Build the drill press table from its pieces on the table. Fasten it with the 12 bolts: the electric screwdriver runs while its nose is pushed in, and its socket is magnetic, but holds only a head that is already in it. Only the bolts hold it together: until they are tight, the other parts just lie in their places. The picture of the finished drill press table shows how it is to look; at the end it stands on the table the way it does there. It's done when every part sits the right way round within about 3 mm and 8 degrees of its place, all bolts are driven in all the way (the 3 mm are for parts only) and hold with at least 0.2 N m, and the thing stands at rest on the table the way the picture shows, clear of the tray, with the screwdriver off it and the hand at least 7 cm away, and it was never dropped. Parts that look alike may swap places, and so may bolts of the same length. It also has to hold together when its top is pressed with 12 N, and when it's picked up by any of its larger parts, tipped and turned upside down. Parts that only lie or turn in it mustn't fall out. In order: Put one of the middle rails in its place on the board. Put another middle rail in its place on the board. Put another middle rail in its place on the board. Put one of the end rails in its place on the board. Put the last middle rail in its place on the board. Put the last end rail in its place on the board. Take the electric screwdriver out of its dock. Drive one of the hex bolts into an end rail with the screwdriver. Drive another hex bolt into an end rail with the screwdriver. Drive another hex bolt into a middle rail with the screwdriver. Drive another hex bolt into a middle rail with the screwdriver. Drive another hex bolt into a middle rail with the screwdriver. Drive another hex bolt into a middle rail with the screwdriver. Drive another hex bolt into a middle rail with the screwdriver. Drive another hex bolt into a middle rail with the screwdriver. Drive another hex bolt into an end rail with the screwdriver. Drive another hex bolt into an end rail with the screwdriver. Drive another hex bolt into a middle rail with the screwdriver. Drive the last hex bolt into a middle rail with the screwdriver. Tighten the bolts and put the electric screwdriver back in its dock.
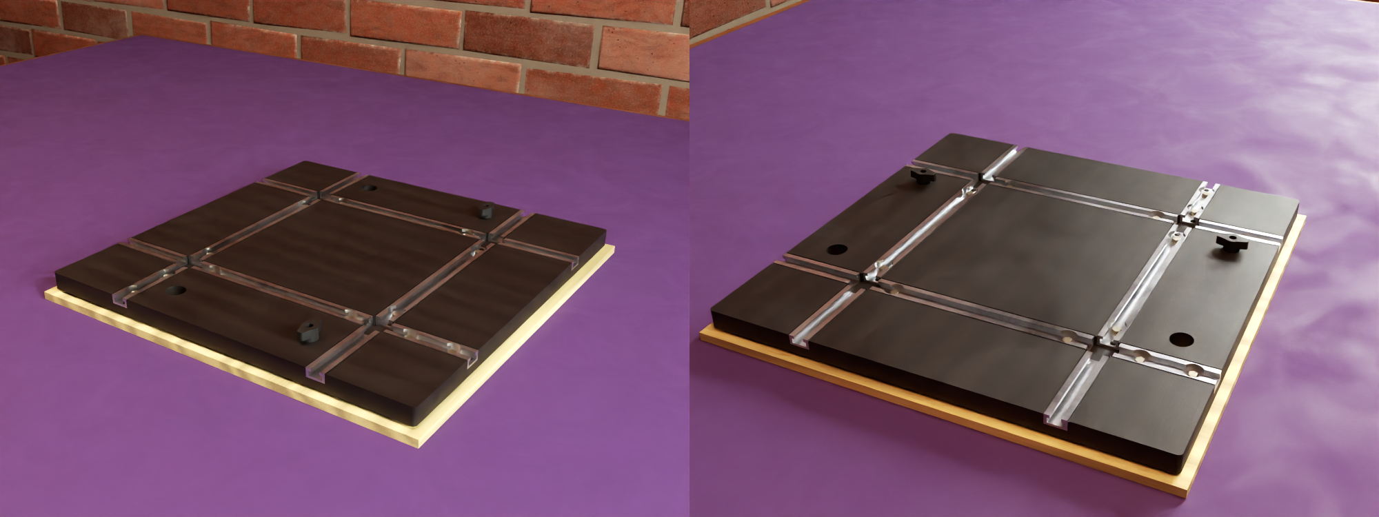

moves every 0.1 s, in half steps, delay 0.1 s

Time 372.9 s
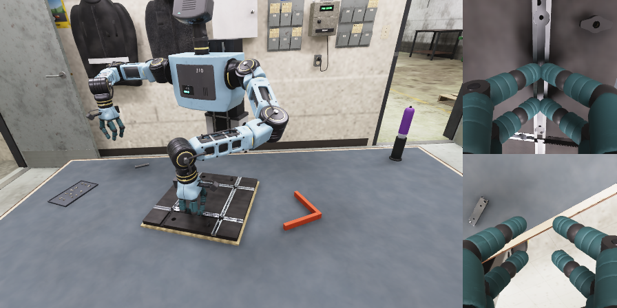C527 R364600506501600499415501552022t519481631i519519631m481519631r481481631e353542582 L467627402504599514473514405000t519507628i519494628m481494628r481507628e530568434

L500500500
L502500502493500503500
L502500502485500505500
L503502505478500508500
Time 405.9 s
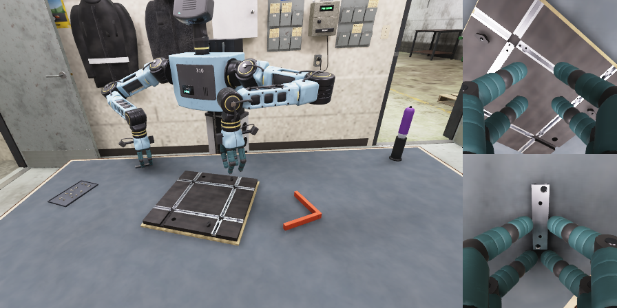C527 R397632497499600499463501593012t519486631i519514631m481508631r481490631e353565557 L498601426500600501536501407022t519520631i519481631m481481631r481520631e570545451

Rm500497500r500504500
Rt500504498i500495498m500496498r500504498
Rt500510496i500486494m500488493r500512494
Rt500515494i500478490m500480489r500519489
Rt500512495i500480491m500482490r500518490
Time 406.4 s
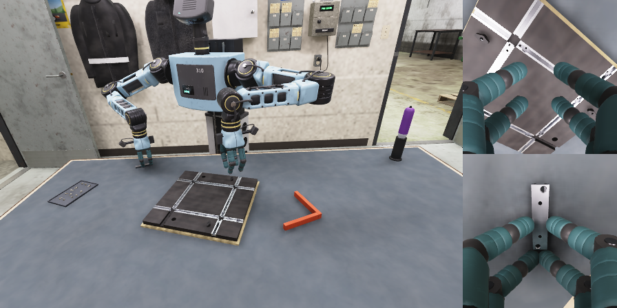C527 R397632497499600499463501593008t519488630i519513631m481505631r481493631e353565557 L498601426500600501536501407022t519520631i519481631m481481631r481520631e570545451

Rt500506498i500489495m500488494r500511494
Ri500492497r500512494
Rt500504498i500491496m500487493r500513493
Rt500505498i500490496m500485493r500515493
Rt500506498i500488495m500484492r500516492
Rt500507497i500487494m500483491r500517491
Ri500486493m500482489r500518490
Rt500508496i500485492m500481489r500519489
Rt500509495i500484491m500480488r500520488
hold
hold
Rt500509496r500520489
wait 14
Lt500501500i500498500m500498500r500502500
R500500502 L495500503502498502500
R502496502 L487500503505496507500r500501500
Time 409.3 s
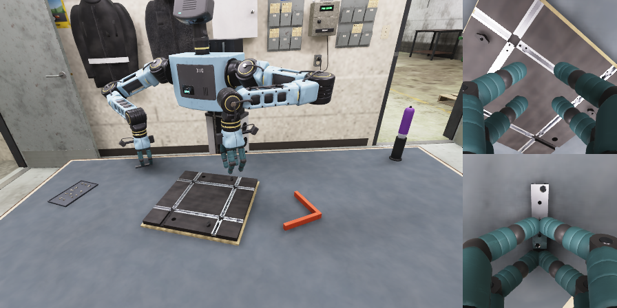C527 R397632497499600499463501593000t519493629i519507629m481504630r481494630e353565557 L498601426500600501536501407024t519520631i519480631m481480631r481520631e570545451

R502490502 L478500506509494514500t500501500
R502482502 L470502508512490519500
R502474502 L459502510517488526500
R502470502 L449504512520484531500
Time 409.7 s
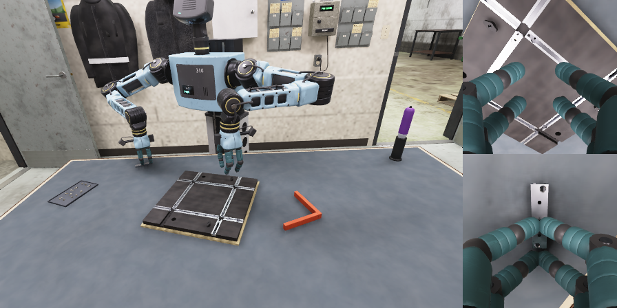C527 R397630497499600499463501593000t519493629i519507629m481504630r481494630e352564557 L494602427492599506539509408026t519521631i519479631m481479631r481521631e569546450

R502468500 L443504510522484533500
R503466495502498500500 L441504510524482534500
R509468488502494500500 L439504510526482534500
R516470481500488500500 L438504512528482534500
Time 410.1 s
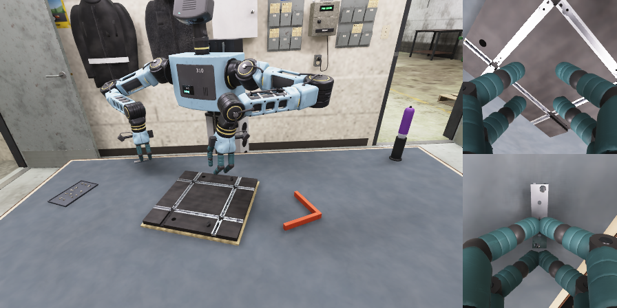C527 R397624496499600499462501593000t519493629i519506629m481504630r481494630e352563557 L484603429473595517544528415026t519521631i519479631m481479631r481521631e568548450

R524472472500484500500 L440506512529484535500
R529472467500482500500 L440508514529484535500
R533472460500478498500 L442508514530484533500
R536470456500478500500 L441508516530484533500
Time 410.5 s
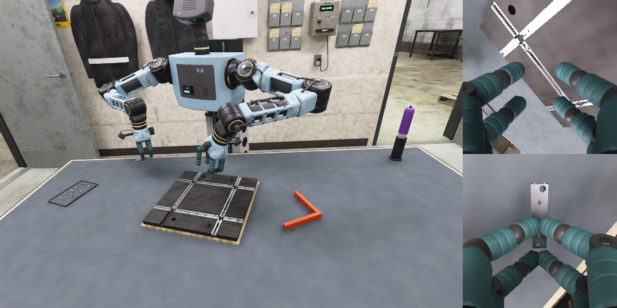C527 R401620492499600499454500589000t519493629i519506629m481504630r481494630e352563551 L473604431454584529545550426026t519521631i519479631m481479631r481521631e567551449

R538472455500476500500 L440506514530484531500
R540472455500476500500 L437506515532486531500
R540472455498476500500 L437506515532486531500
R540472457498476500500 L437508515534488532500
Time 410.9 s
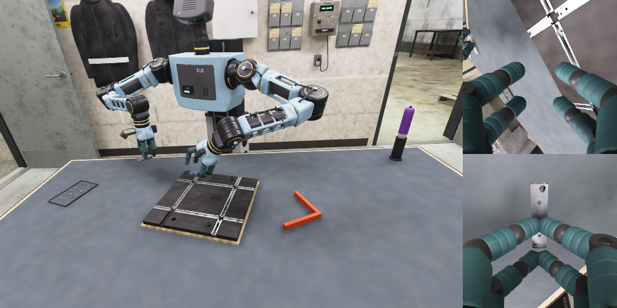C527 R407615484500600500442500582000t519493629i519506629m481504630r481494630e355564539 L462604433438568538540570440026t519521631i519479631m481479631r481521631e564557448

R540474457498476500500 L440508514535488530500
R540474457500476500500 L440508514535490530500
R540476457500476500500 L440510514535490528500
R540478457498476500500 L439510516535490528500e461558502
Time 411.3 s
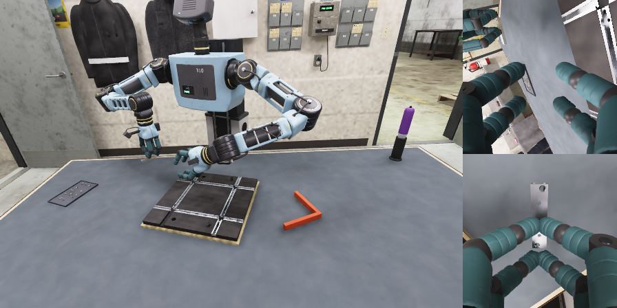C527 R414611476500600500431500573000t519493629i519506628m481504630r481494630e359564529 L452605436425548546529586458026t519521631i519479631m481479631r481521631e560565447

R537478459498476500500i500485492 L439510516535492528500
R537478461498478500500 L439510516535494528500
R537478461500478500500 L440508514535494528500
R534480462498478500500 L442508512535494526500
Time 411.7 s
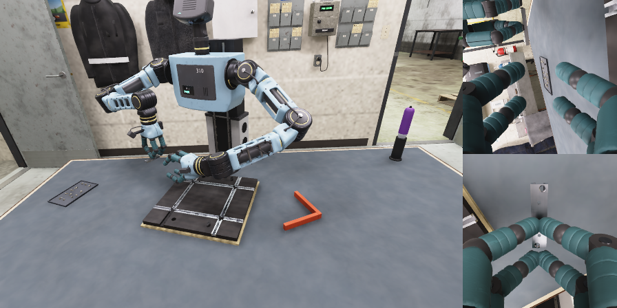C527 R420607469500600499422500563000t519493629i519506628m481504630r481494630e364563519 L441606438418525551516596479026t519521631i519479631m481479631r481521631e553576448

R532482466498480500500 L449506512532496523500
R527484471498482498500 L455506511526498520500
R521488478498486498500 L465504509519498514500
R514492482500490500500 L476502507514498511500
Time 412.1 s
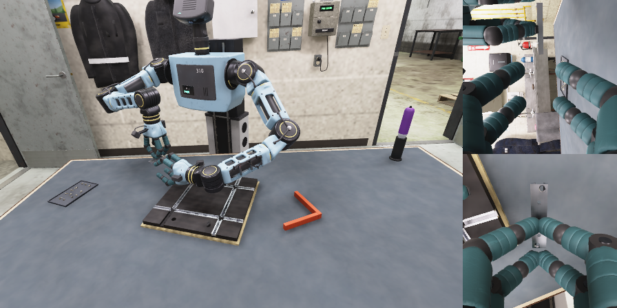C527 R425604463500600499416501554000t519493629i519506628m481504630r481494630e369561512 L433607440415505552504600497026t519521631i519479631m481479631r481521631e544585450

R508494491 L487500505
R505496497
R500498500498500500500
hold
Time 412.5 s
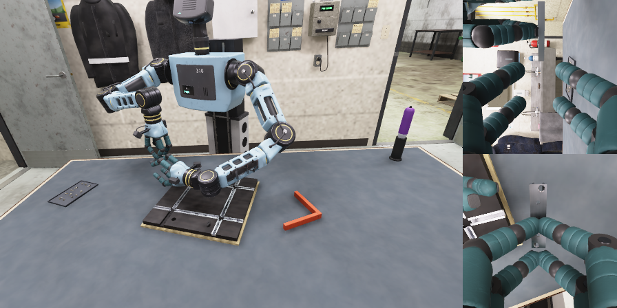C527 R426604461500600500414500551000t519494629i519505628m481504630r481494630e371560510 L430607440414499552500600502026t519521631i519479631m481479631r481521631e540588452

hold
Rt500509496i500485492m500479488r500521489
hold
hold
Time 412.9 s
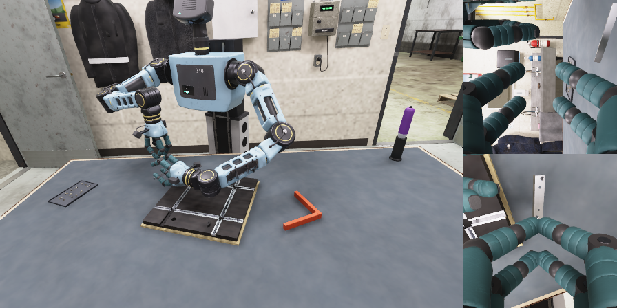C527 R426604460500600499414501551000t519494629i519505628m481504630r481494630e371560510 L430607440414499552500600501026t519521631i519479631m481479631r481521631e540589452

Rr500521488
hold
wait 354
R499498504t500508496i500487493m500481489r500520489 L500500502498500498500t500498499i500502499m500503499r500498499
R492498509t500501499i500495498m500492495r500509495 L497500504495500495500t500494498i500507498m500508498r500493498
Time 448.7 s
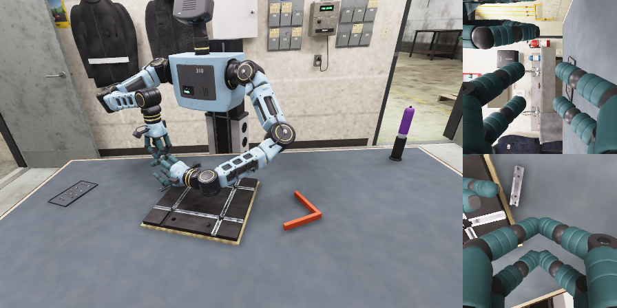C527 R426604460500600499414501551000t519494629i519505628m481504630r481494630e371560510 L430607440414499552500600501026t519521631i519479631m481479631r481521631e540588452

R482496517t500491501i500508501m500507499r500495499 L497502504488500487500t500491497i500512496m500513496r500488496
R470494524t500487503i500514503m500515501r500487501 L495504505482500478500t500491497i500514495m500514495r500486495e509470475
R458492534t500489502i500514503m500514501 L494508507476502468500t500504502i500496502m500495502r500504502
R446490544i500509502r500491501 L492510507467502460500
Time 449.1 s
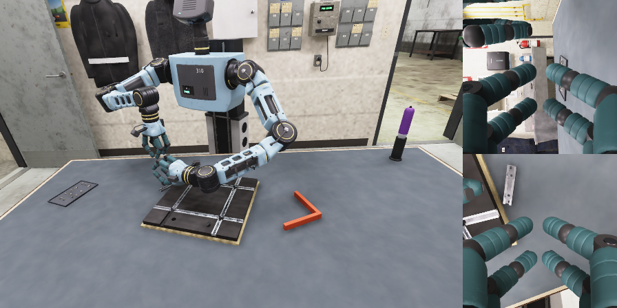C527 R423603463500600499414501551013t519484631i519513630m481513631r481487631e368560512 L430608441415510551508600495005t519512628i519491627m481491627r481509627e541586450

R434488552 L492512507463502453500
R429488557 L491512506460504449500
R425488558 L490514508458504446500
R425488558 L490514508456506446500
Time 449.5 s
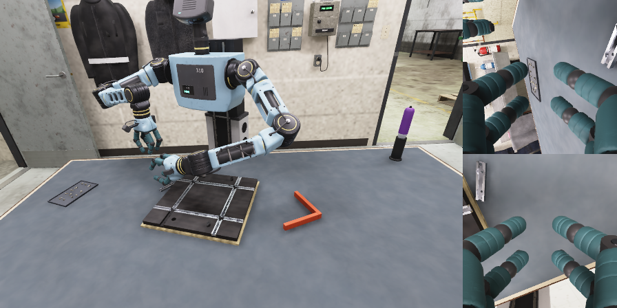C527 R413601471501600498414501551022t519480631i519519631m481519631r481481631e361559522 L429611442423542548533591474022t519520631i519481631m481481631r481519631e542578444

R425490558 L491514506456506446500
R423492557 L491516506457506444500e440454457
R423494557 L491516506459506444500
R423494557 L489516506459506444500
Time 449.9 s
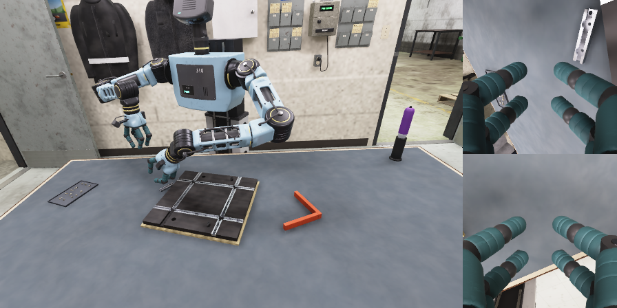C527 R400600480501600498414501551022t519480631i519519631m481520631r481481631e353557537 L427615443442573536557568453023t519520631i519481631m481480631r481519631e536570436

R423496557 L489516506459508444500
R423498557502500500500 L489516506459508442500
R423500557 L488516508461508443500
R423500557 L488520508464508446500
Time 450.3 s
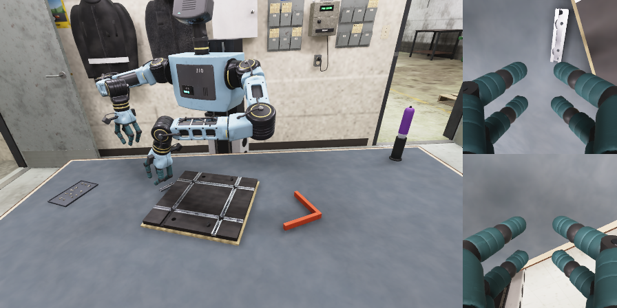C527 R387599490501600498414502551022t519480631i519519631m481520631r481481631e350553553 L426619443471594519571534438023t519520631i519481631m481480631r481519631e521565431

R424502560 L490524508469508453500
R426502558 L494530507476506460500
R432504553 L497536505482506470500
R439504546 L499538504488504481500
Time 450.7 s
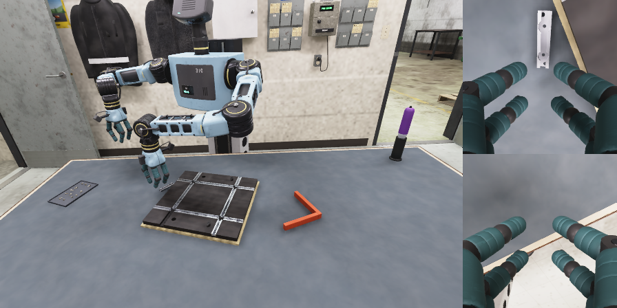C527 R374600499501600499414502551022t519480631i519519631m481520631r481481631e350548569 L425624443497600503573504432023t519520631i519481631m481480631r481519631e504562432

R451504539 L501536504
R463502529 L504528503e489504506
R477500520 L504520503
R487498512
